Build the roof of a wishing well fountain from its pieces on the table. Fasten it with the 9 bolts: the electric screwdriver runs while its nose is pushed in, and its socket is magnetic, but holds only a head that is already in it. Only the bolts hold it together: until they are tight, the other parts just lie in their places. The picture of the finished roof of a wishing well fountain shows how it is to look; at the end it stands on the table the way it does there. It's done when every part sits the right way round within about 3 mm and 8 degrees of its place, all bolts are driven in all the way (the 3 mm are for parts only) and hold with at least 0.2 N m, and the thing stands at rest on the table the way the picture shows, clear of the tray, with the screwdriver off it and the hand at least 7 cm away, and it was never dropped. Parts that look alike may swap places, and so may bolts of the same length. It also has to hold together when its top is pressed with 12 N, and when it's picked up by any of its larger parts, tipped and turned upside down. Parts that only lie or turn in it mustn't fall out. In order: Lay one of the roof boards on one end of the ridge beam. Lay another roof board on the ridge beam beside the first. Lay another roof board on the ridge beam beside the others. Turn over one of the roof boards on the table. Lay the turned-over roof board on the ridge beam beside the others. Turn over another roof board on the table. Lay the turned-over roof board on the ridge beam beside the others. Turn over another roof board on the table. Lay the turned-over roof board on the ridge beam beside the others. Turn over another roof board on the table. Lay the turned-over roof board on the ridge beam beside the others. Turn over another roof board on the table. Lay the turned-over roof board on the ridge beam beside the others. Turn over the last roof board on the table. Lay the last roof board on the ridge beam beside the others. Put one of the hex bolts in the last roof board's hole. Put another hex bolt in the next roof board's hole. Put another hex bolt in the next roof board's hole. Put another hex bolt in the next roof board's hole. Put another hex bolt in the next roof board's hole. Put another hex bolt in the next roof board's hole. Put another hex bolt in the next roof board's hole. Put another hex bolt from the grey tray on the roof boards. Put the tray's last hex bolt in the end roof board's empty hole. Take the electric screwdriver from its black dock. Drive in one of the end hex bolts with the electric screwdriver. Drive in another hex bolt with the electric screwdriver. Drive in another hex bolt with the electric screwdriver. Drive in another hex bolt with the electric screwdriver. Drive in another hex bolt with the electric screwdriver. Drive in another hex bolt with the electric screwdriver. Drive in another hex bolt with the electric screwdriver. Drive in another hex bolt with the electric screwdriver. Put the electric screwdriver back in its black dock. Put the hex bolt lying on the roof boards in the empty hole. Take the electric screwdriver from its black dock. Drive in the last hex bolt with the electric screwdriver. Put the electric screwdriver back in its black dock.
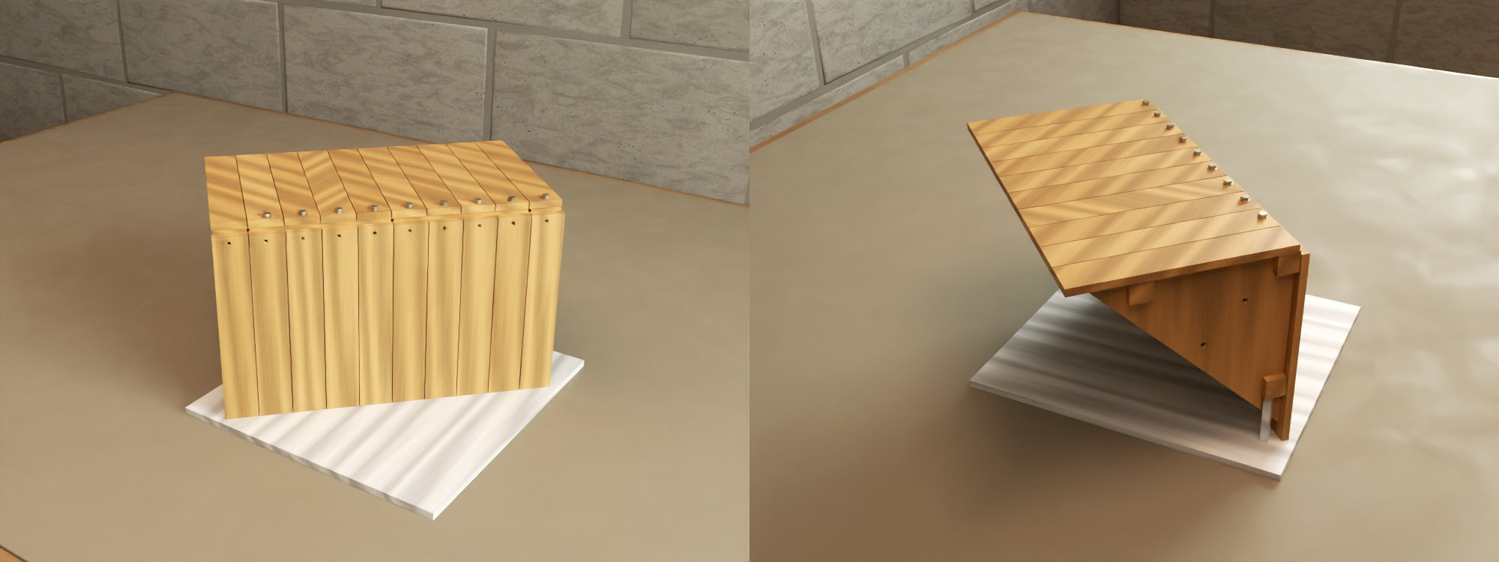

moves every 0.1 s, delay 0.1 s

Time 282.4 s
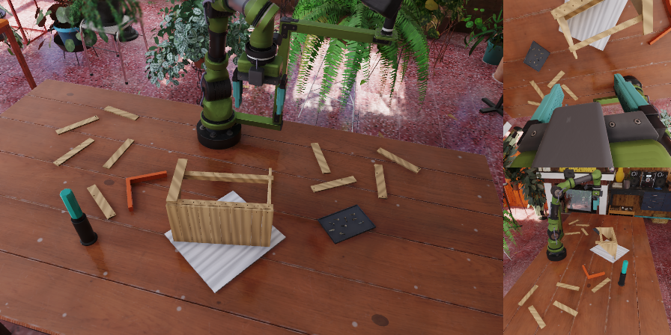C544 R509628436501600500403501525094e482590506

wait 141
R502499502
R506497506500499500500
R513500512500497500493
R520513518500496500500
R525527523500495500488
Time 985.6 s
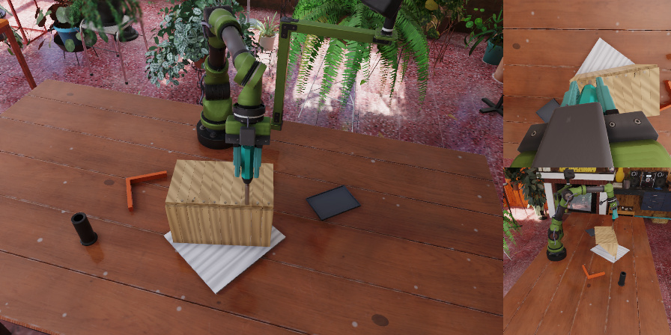C544 R503643395499594467400501504032e483596489

R512490495
R516496494
R514497495
R509498497
R504499499
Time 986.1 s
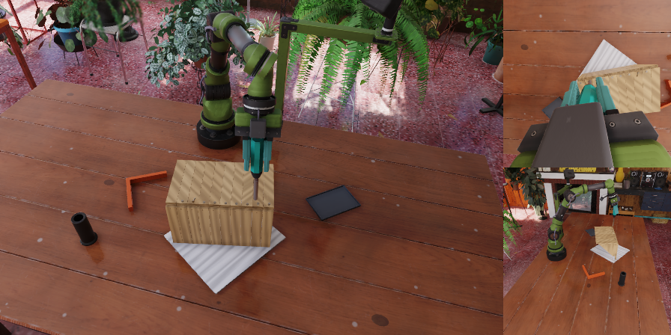C544 R509639393499594467400501504032e486598485

hold
hold
hold
hold
hold
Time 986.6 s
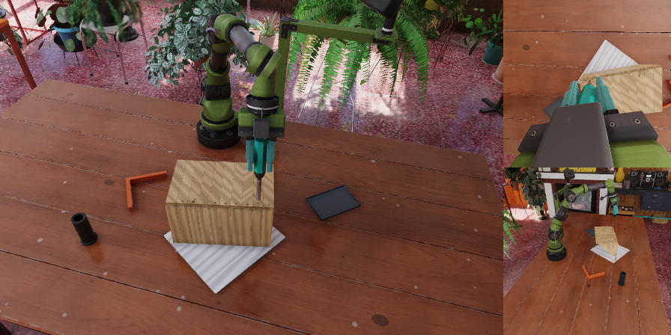C544 R510639393499594467400501504032e486598485

hold
hold
hold
hold
hold
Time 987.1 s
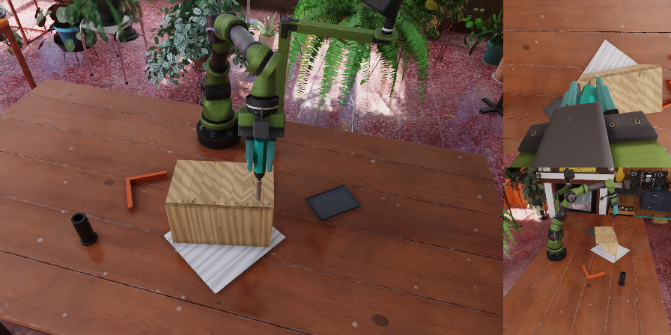C544 R510639393499594467400501504032e486598485

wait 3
R500501501
R500503504
R501505506
R501507504
R500507502
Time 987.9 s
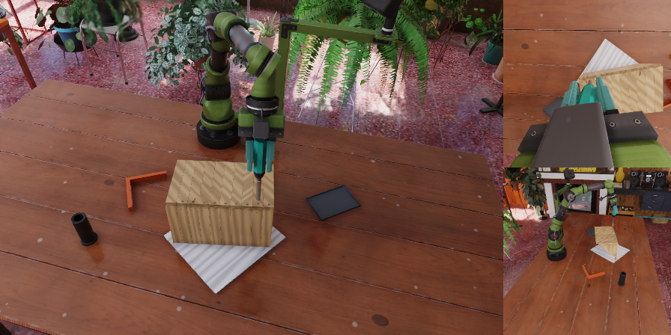C544 R510641395499594467400501504032e485597487

R500506501
R500504501
R500503500
R500502500
R500502500
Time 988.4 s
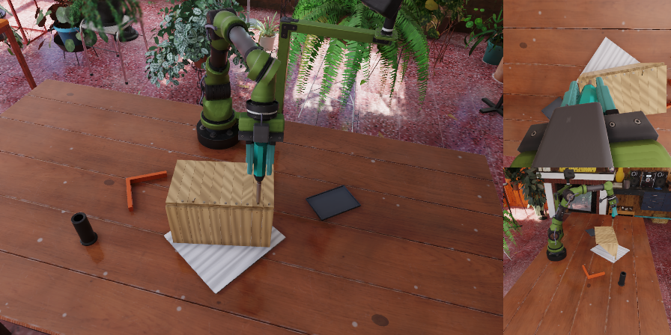C544 R510644395499594467400501504032e485597487

R500501500
R500501499
hold
R499501499
hold
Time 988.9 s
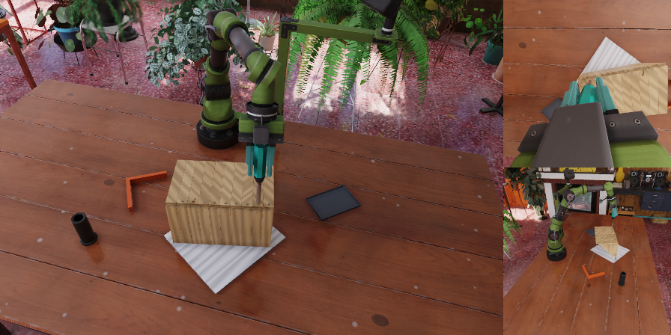C544 R510644395500594467400501504032e485597487

R499502500
R500503500
R500504500
R500505500
R500505499
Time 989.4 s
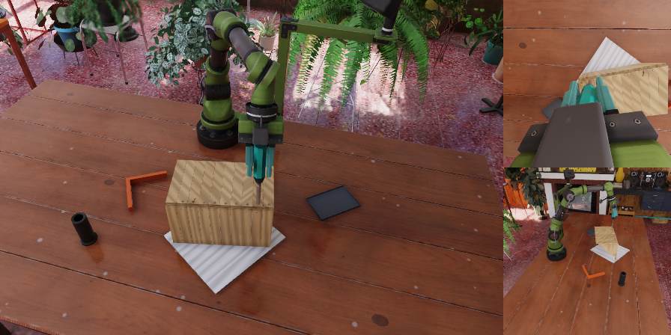C544 R510645395500594467400501504032e485597487

R500505499
hold
R500505500
hold
hold
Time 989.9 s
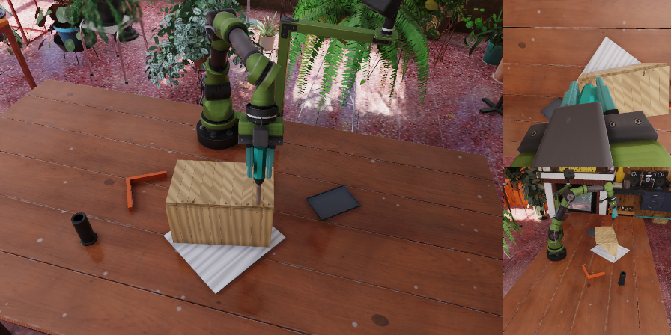C544 R510645395500594467400501504032e485597487

R500504499
hold
R500505500
hold
hold
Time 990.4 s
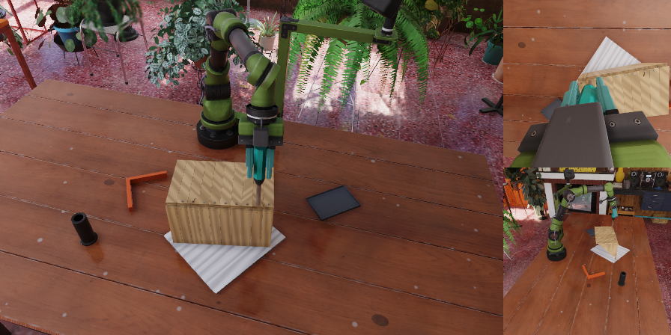C544 R510646395500594467400501504032e485597487

hold
hold
hold
hold
hold
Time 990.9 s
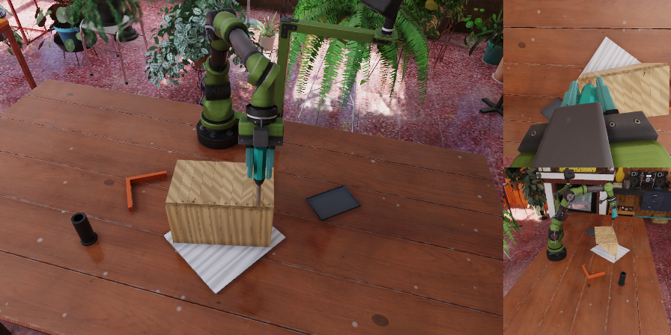C544 R510646395500594467400501504032e485597487

hold
hold
R500504499
hold
R500504500
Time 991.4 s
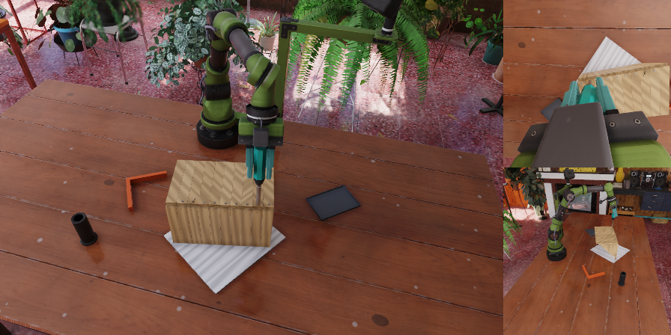C544 R510646395500594467400501504032e485597487

R500504500
hold
R499504499
hold
R500504500
